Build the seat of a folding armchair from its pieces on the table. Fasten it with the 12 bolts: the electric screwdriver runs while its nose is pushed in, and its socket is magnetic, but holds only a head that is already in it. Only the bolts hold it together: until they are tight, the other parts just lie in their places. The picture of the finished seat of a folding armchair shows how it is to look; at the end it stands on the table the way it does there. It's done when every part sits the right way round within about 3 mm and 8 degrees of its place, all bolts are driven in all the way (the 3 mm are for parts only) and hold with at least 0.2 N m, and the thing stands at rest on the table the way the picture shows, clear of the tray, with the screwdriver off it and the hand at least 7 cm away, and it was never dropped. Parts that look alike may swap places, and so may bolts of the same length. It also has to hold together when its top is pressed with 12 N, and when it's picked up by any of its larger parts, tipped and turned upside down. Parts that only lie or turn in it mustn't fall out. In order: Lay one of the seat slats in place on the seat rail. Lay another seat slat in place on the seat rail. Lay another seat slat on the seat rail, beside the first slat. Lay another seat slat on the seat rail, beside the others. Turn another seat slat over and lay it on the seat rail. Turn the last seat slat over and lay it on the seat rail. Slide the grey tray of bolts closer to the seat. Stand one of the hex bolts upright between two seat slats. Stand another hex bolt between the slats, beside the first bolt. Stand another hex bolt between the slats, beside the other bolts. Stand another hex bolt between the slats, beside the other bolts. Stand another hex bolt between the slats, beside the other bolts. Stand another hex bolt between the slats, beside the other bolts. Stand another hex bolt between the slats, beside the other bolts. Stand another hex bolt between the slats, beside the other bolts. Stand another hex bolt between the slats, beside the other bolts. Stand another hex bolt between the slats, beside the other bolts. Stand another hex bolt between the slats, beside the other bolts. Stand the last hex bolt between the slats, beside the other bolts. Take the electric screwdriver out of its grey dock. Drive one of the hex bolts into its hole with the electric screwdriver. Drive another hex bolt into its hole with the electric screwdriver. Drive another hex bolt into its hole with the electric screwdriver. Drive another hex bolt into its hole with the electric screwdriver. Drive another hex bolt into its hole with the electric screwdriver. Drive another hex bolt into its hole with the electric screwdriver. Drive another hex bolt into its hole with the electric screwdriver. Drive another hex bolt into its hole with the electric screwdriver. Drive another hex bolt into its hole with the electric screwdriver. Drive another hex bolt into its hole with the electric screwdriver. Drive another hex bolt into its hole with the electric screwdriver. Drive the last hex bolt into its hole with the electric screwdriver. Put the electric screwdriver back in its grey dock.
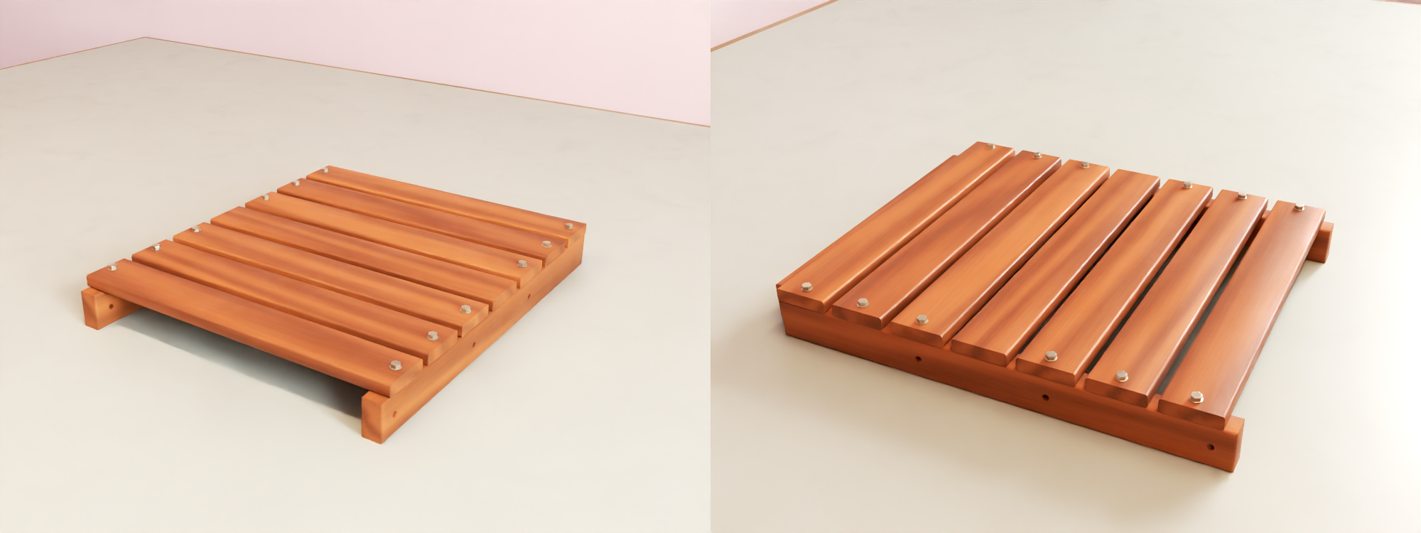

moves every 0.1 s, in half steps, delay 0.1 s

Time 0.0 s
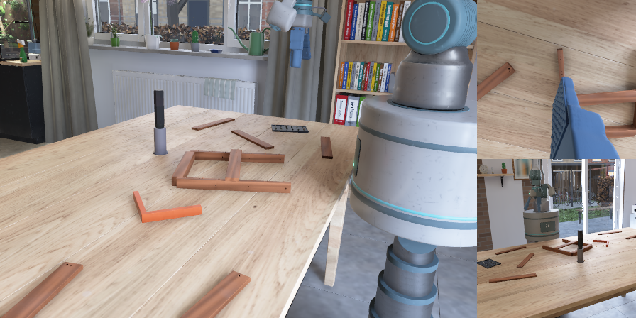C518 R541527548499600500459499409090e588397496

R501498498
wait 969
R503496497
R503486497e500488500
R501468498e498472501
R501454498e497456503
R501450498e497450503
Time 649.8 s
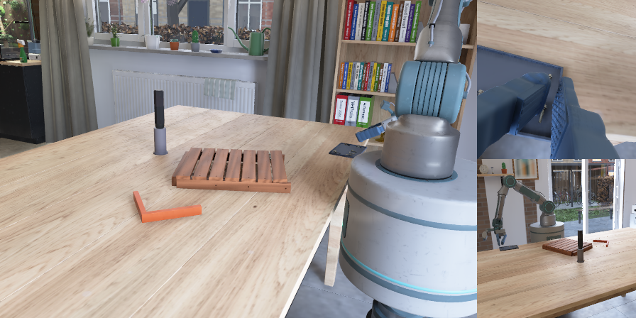C518 R608592596428553544552500585008e639470535

R501502498
hold
hold
R499498498
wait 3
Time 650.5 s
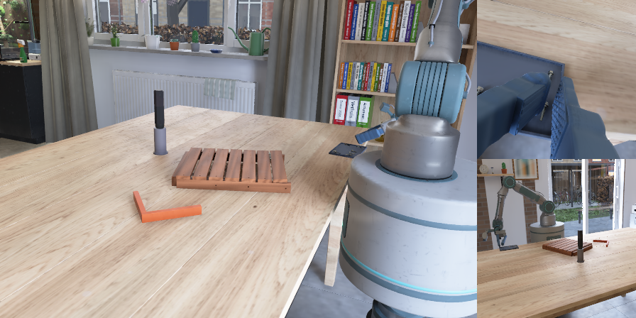C518 R608593596428554544552500585008e639470535

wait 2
R501502498
R501506498
R499508498
R499506498
R497504495
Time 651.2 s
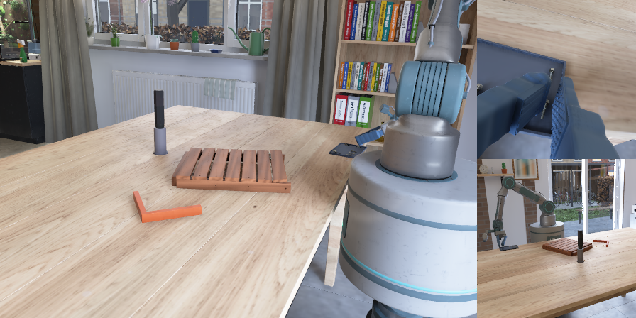C518 R608595596428554544552500585008e639472536

R498502493
R498502491
R498500493
hold
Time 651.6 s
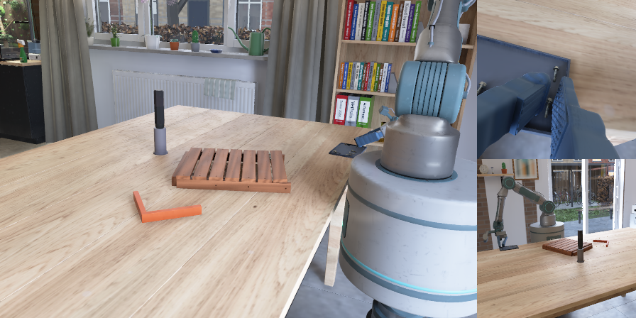C518 R607596595428554544552500585008e639472536

R499494498
R501488498
R499486498504498507504
R494486500511494520500
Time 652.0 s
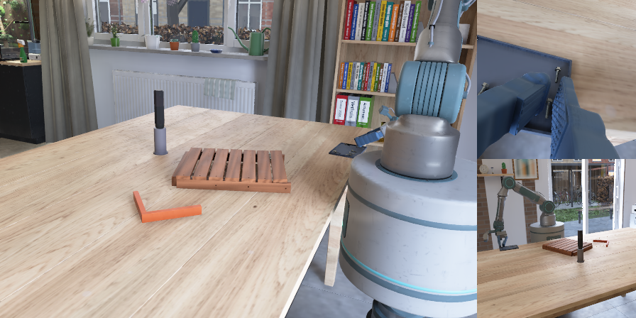C518 R607594594428553544552500585008e640472536

R491488502516490531500
R491490504521488537500
R492494500520490532500
hold
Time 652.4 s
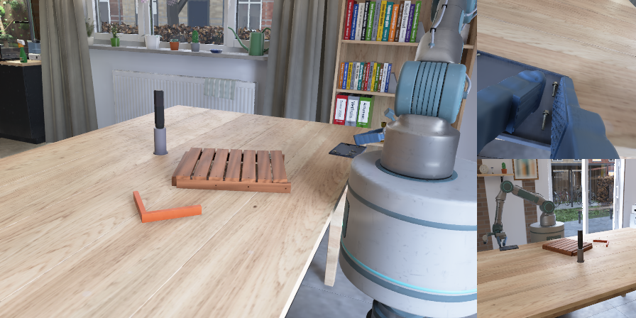C518 R605593595415530544546500589012e646485541

hold
R499496498501500502500
R500498500
hold
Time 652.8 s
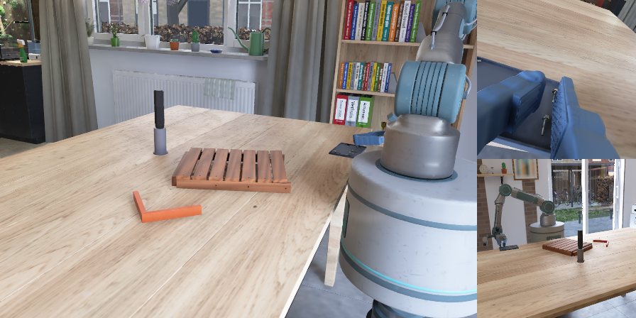C518 R605593595413525543545499590012e647487542

hold
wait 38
R499498498500500500503
R498502499500500500503
R500506500500498500503
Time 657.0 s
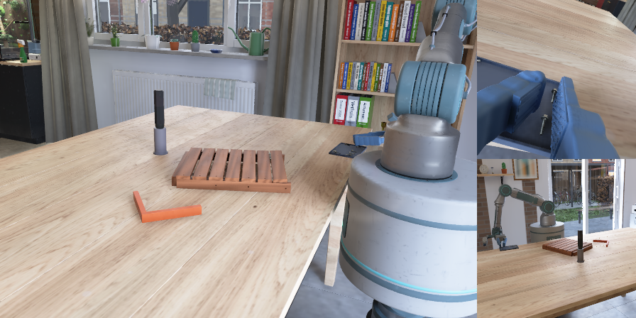C518 R605593595413525543545500590013e647487542

R500506500500498500495
R498506499
R498506499
R500506500
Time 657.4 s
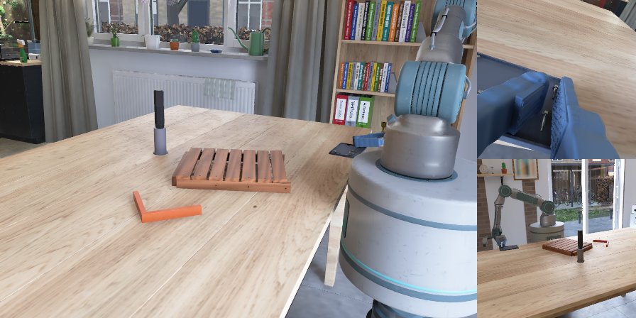C518 R605595596413525542544500590009e647489543

R501506498
R501504498
R501498498
hold
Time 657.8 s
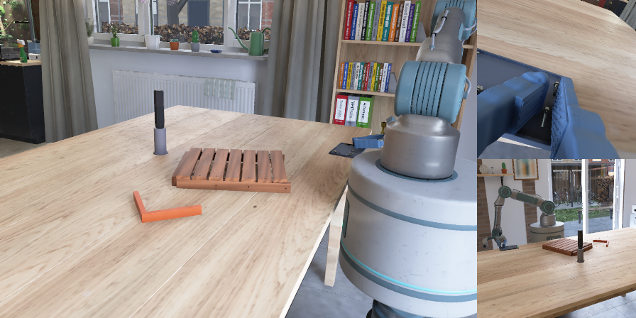C518 R605596596413524543544500590009e647490543

R499498498
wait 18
R501498498500500500503
R501500498501500498503
R501500498501500498503
R501502498500500500494
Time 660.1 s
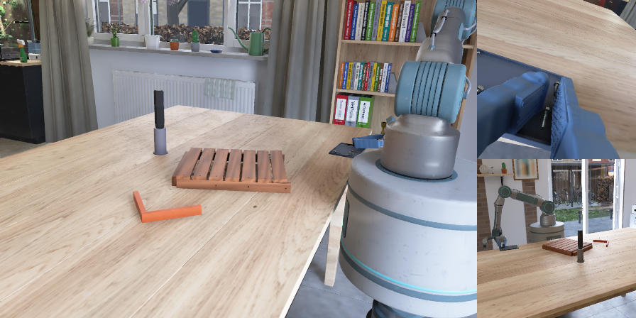C518 R605596596413525543544499590012e647489543

hold
hold
hold
hold
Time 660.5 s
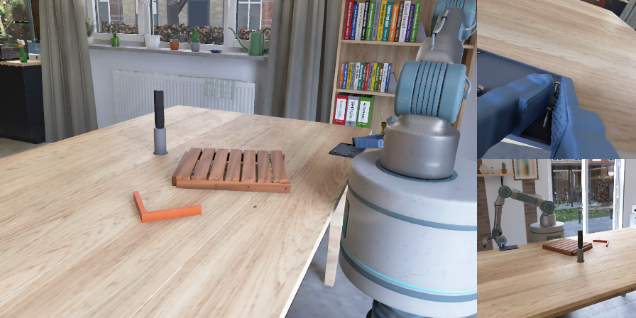C518 R605596596413524543544499590005e647490543

hold
hold
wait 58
R501496498
R501490498
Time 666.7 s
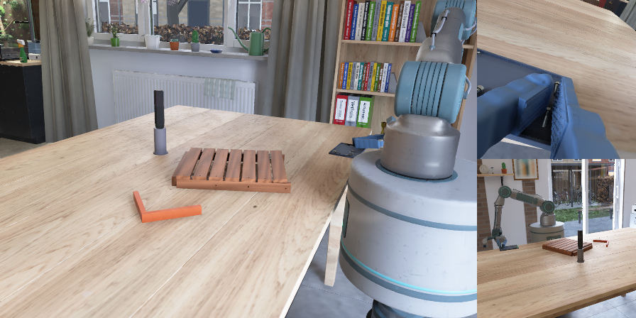C518 R605596596413524543544499590005e647490543

R499474498
R497456495501498498500
R489448487501494496500
R477448477500488494500
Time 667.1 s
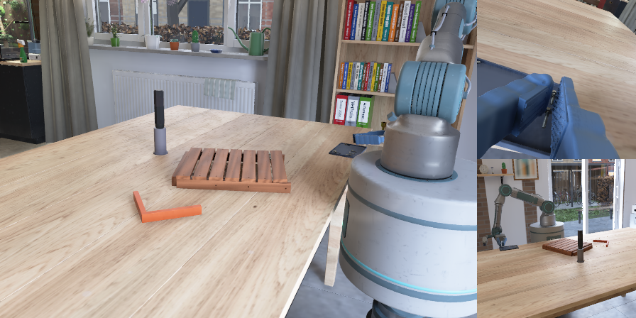C518 R605589595413525542543499590005e645482540

R463458463501476488500
R447468450502466484500
R434482438503458482500
R426492430501452480500
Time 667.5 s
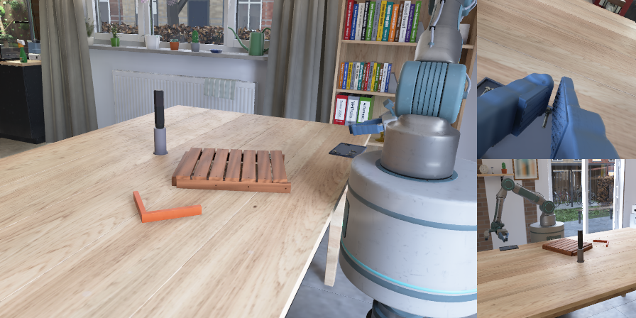C518 R595581587409534525524495597005e636471537

R425498425501448482500
R426500424502448484500
R426502422502446484500
R422500421502442486500
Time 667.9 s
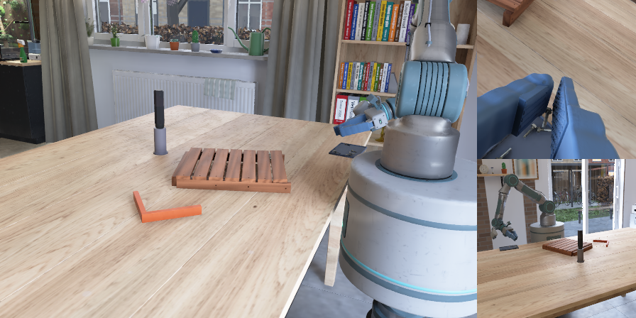C518 R579581571412546491486492599005e622465538

R422498421499442489500
R428498424498444491500
R429498425498444493500
R427496426497442495500
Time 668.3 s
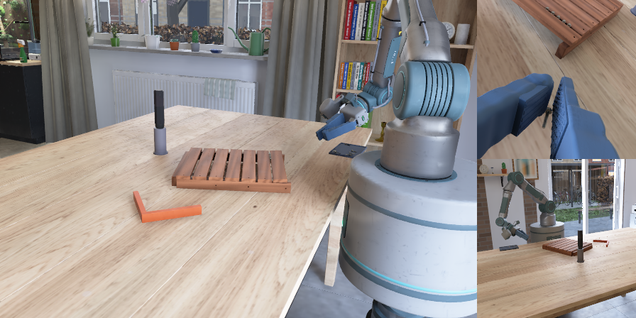C518 R562582554427553456446495584005e604463539

R429496427495444496500
R432494430492446498500
R434494432492446500500
R434494430491448502500
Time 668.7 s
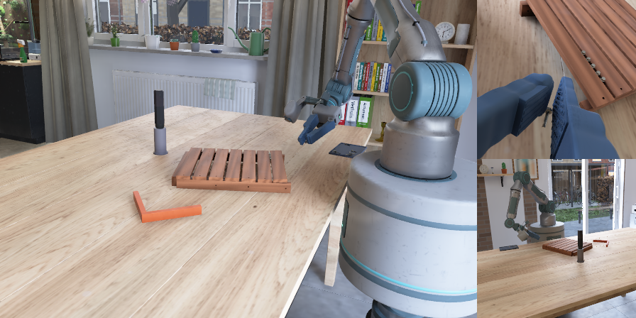C518 R546581539454552428416500554005e582466539

R433496428489448503500
R433500426486448505500
R441506434484454504500
R454510450486464505500
